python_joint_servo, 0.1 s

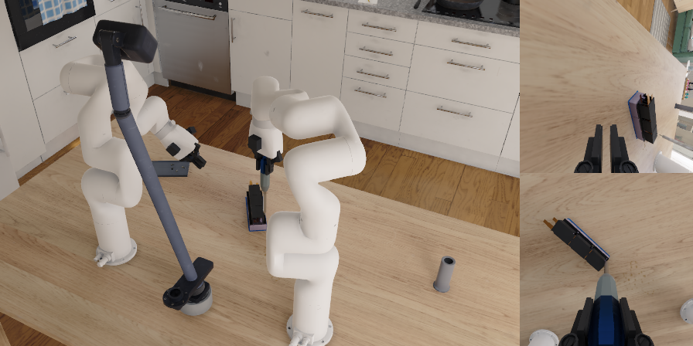R joints 22 -12 20 122 4 68 55, 365 -39 265, 0 1 -100, -25 -97 -1, 29. L joints -6 6 -6 140 62 53 -49, 478 282 101, 18 -68 -72, 11 -71 70, 8. Camera -847 -647 1240, 71 37 -60, 46 -89 0
right.servo_j([0.387, -0.202, 0.346, 2.137, 0.077, 1.189, 0.955])
right.gripper.move(0.029)
left.servo_j([-0.103, 0.101, -0.102, 2.441, 1.088, 0.922, -0.861])
left.gripper.move(0.008)

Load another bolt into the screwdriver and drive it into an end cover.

right.servo_j([0.386, -0.196, 0.347, 2.188, 0.077, 1.132, 0.958])
right.gripper.move(0.000)
left.servo_j([-0.083, 0.107, -0.116, 2.425, 1.011, 0.835, -0.435])
left.gripper.move(0.009)
